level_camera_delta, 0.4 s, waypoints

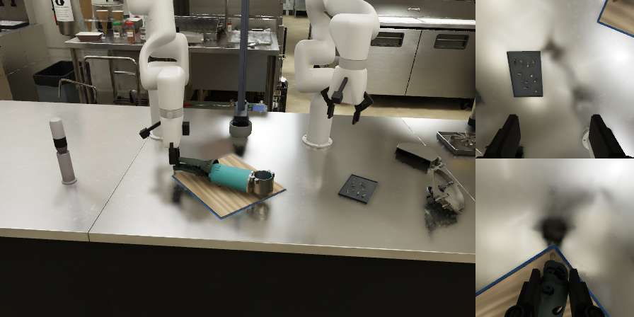R -202 591 1090, 0 100 0, -5 0 100, 30. L 338 415 1052, 0 100 0, -84 0 55, 70. Camera 674, 1 48 88, 100 -3 0

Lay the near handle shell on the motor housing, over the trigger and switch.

R501507501500500500470 L500500500
